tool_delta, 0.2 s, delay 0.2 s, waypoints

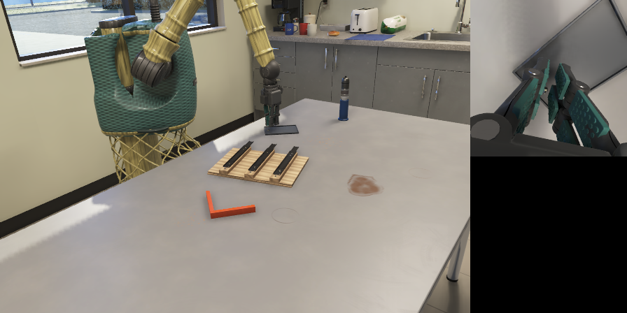R 131 573 1585, 2 100 2, 56 0 -83, 12. Base. Camera 1374, -3 42 91, 100 6 0

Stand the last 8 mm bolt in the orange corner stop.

R501501506500500500501 B500500500
